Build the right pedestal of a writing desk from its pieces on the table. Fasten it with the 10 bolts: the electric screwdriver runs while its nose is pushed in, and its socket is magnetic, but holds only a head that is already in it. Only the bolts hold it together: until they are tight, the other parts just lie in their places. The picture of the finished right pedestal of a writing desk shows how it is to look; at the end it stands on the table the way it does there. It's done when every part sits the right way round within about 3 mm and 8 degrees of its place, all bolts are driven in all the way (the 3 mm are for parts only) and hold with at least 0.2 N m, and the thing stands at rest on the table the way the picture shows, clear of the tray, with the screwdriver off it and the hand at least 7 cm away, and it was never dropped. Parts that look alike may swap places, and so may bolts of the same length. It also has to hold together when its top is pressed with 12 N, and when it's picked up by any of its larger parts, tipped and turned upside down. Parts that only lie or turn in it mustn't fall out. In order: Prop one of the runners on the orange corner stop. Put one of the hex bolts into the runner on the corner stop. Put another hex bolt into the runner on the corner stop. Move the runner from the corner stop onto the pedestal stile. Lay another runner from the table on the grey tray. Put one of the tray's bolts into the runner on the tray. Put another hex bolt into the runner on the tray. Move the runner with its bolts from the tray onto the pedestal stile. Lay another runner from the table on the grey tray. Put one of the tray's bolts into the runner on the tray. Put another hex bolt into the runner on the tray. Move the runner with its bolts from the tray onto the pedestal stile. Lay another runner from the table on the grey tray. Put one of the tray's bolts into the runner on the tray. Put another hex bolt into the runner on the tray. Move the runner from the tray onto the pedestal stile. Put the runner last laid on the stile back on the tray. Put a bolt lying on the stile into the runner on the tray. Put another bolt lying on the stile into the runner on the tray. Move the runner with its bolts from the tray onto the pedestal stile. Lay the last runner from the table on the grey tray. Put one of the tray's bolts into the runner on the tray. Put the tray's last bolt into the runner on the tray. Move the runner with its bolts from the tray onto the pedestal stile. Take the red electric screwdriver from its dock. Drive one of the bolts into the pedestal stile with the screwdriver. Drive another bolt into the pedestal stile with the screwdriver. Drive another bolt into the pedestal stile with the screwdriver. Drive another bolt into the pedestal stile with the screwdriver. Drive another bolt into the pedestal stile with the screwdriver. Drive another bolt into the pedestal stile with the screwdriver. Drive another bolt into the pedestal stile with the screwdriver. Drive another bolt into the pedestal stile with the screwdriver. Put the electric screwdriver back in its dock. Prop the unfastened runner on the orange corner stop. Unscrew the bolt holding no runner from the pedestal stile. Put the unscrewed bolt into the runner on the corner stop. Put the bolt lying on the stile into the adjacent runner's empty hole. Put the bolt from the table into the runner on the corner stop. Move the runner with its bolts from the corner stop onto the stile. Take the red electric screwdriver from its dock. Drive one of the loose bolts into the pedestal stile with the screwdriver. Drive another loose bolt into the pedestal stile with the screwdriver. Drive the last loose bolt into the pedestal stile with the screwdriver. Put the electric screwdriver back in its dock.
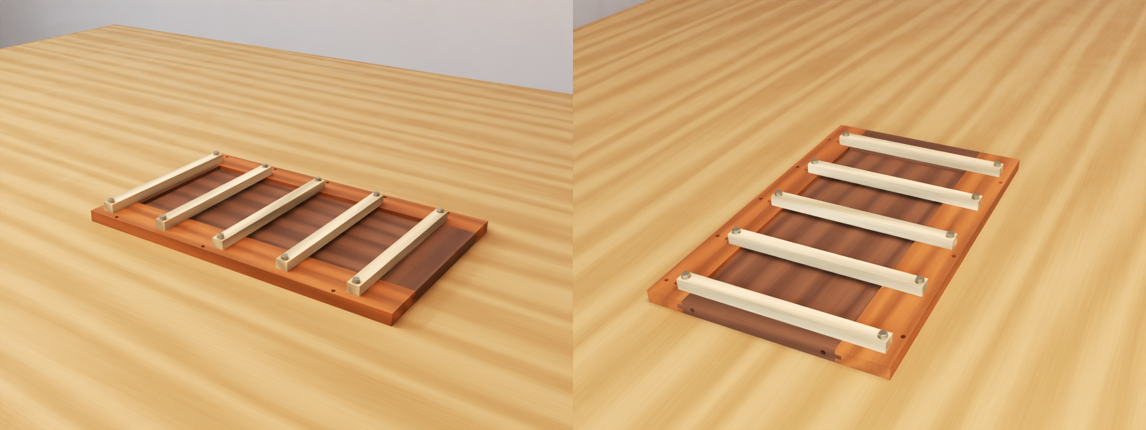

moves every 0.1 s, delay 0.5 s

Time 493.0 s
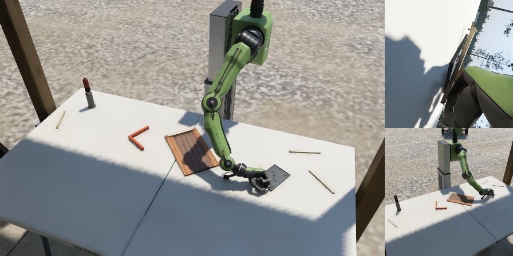C540 R588791485554535423582502558000t517538606i519554608m506544569r490541561e524721557

R500496501501499500500m500500504
R500493501501497500500i500501500m500500503r500500503
R500492500501497500500m500500502
R500493500501498500500
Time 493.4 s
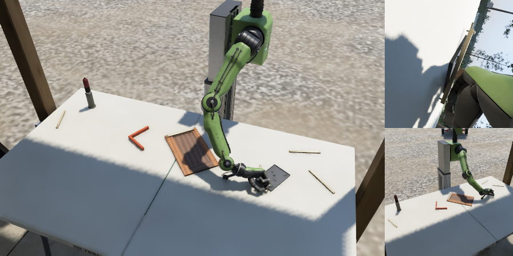C540 R587790485554535424581502559000t517537606i519556608m506544569r490541561e524720557

hold
R500499501500499500500
hold
hold
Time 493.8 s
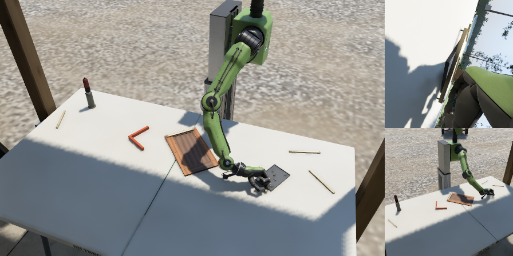C540 R587788486556536426579501561004t517534606i518561608m506543573r490540565e523718556

hold
hold
hold
hold
hold
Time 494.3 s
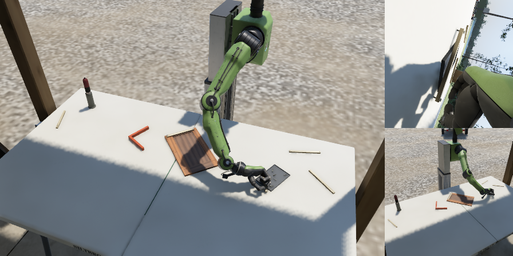C540 R587787486558537427578501562004t517534606i518561608m506543574r490540566e523717555

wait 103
Rt500499501i500501500
R505498496501502499500
R512495491503504498500t500498500
R519491485505507496500i500501500
R525488480507509495500
R527487479508511495500t500499500
R526488480508511494500
R520490484506509495500
R514493489504506496500
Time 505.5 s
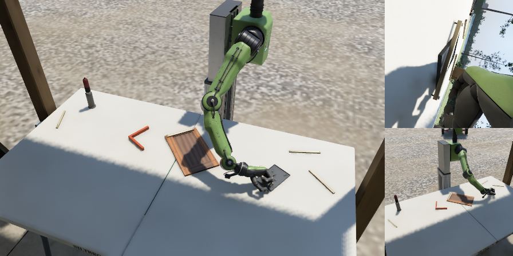C540 R592785482554538425582496557006t517532606i518562608m506543574r490540566e525718554

R508496494502504498500
hold
R500500500500500500500
hold
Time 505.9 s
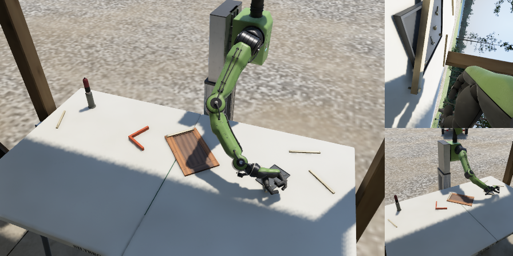C540 R602780473546543422589483543007t517531606i518562608m506543574r490540566e530720552

hold
R500499500
R500495500
R500487500e500488500
